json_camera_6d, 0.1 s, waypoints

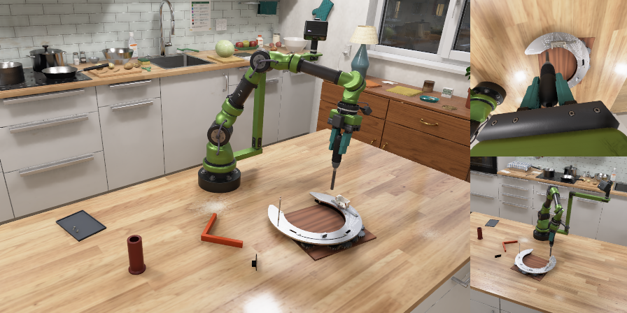R 340 -27 1278, -15 93 33, 61 35 -71, 30. Camera 747, 3 -91 -42
{"arm": {"position": [0.340, -0.027, 1.278], "rotation": [0.779, -0.096, 0.620, 0.609, 0.349, -0.712], "gripper": 0.030}}

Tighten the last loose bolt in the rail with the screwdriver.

{"arm": {"position": [0.321, -0.031, 1.260], "rotation": [0.784, -0.091, 0.615, 0.603, 0.352, -0.716], "gripper": 0.000}}
